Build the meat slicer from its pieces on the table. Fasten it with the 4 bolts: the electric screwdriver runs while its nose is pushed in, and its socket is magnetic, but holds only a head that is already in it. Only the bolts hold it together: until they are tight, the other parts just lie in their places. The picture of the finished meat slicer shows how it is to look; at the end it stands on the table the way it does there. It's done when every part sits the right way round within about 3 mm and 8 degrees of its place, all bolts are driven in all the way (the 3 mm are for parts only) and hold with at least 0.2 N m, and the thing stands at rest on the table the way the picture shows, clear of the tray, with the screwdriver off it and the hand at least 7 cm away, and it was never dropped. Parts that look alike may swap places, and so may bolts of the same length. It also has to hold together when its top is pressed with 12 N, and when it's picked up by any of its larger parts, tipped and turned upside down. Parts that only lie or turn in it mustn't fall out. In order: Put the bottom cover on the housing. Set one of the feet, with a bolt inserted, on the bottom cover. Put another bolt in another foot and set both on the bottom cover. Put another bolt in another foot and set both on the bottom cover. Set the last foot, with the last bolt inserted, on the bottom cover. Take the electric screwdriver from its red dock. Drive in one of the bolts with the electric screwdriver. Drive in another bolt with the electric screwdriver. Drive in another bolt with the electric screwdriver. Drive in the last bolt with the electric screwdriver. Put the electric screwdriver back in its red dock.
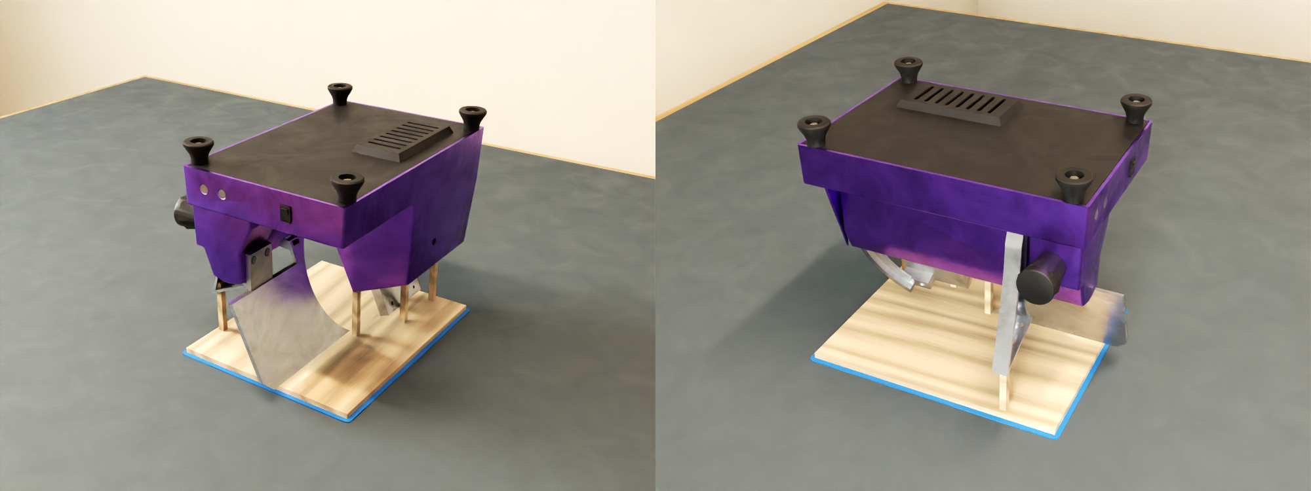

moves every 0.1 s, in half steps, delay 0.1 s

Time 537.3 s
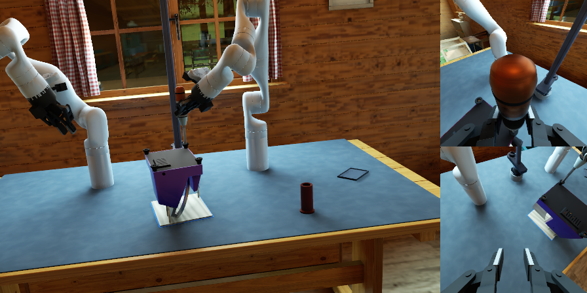C516 R374570579529588536589488457033e322494625 L460571622435556552563501577035e530483643

hold
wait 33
L500508502
L502504502
L502500502
L502494500
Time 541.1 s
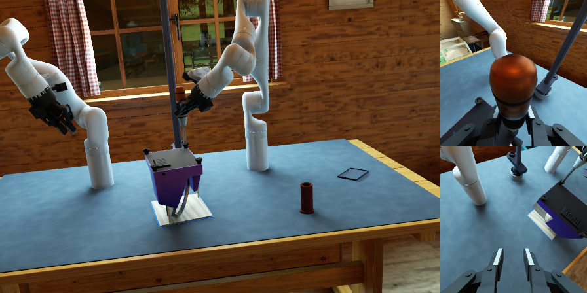C516 R374570579529588536589488457033e322494625 L460571622435556552563502577035e530483644

L502486500
L504480500
L508468497500498498500
L517466490500496498500
L535472478500492500500
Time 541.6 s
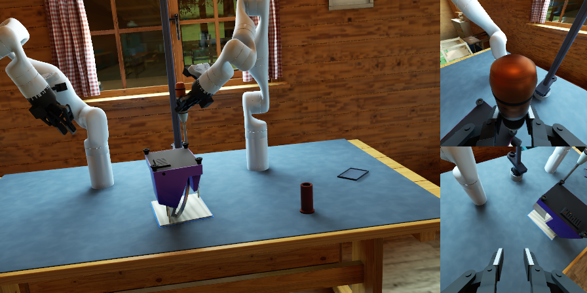C516 R374570579529588536589488457033e322494625 L461567622435556551563501578035e531482646

L556482469502488502500
L577492463502484502500
L590498459502480502500
L594502455500480500500
L592508453500480500500
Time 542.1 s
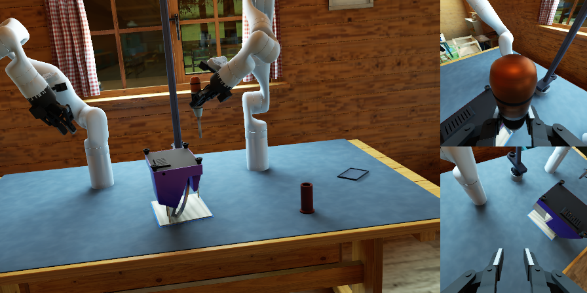C516 R374570579529588536589488457033e322494625 L477563614429556543553501585035e536481648

L591514451500480500500
L591520449502478500500
L589526451502480500500
L589534453500480500500
L590534453500478500500
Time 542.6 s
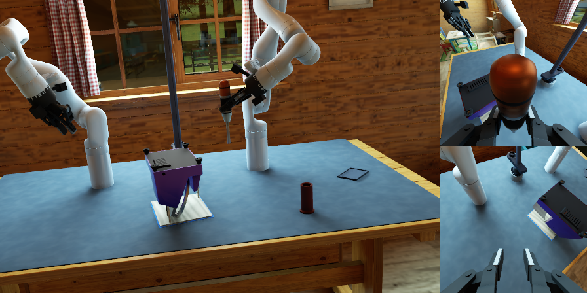C516 R374570579529588536589488457033e322494625 L501567601422556529535501594035e546485644

L591528453500478500500
L589526453500478500500
L589530453500478500500
L590536453500478500500
L592538453500478502500
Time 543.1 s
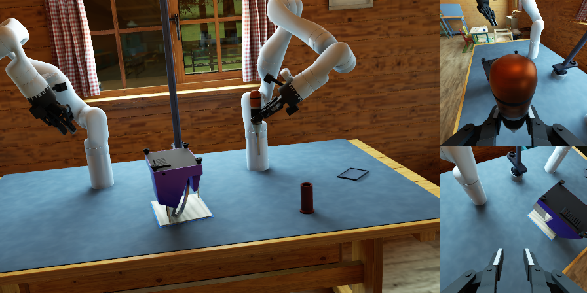C516 R374570579529588536589488457033e322494625 L525576588418556513516501599035e558491636

L592538453500478502500
L594538453500478500500
L586534456500480500500
L575530463500482500500
L556526473500486500500
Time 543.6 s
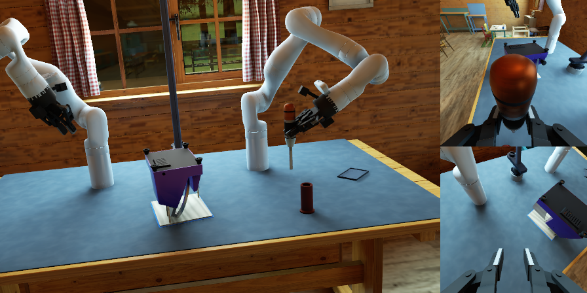C516 R374570579529588536589488457033e322494625 L549586576416555497497500600035e572503629

L537520480498490500500
L518516488
L507512495
L500510500
hold
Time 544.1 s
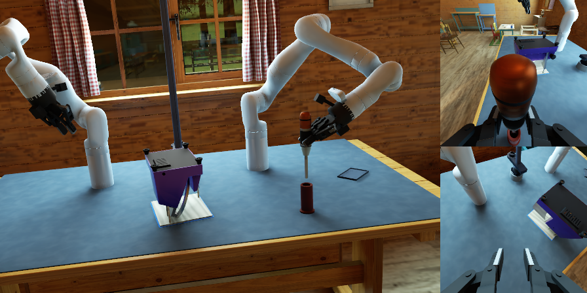C516 R374570579529588536589488457033e322494625 L558592571417555491490501599035e578508627

hold
L500498500
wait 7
L500502500
L500508502
L500516502
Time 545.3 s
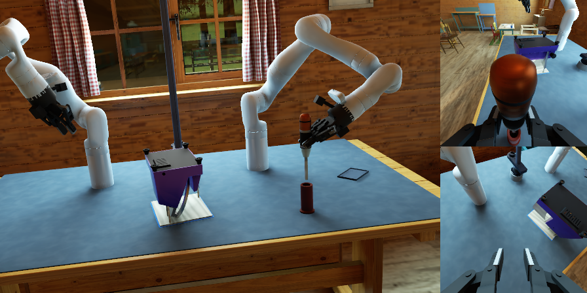C516 R374570579529588536589488457033e322494625 L558593571417555491490501599035e578508627

L502524502
L502532500
L500540500
L498546500
L500552498
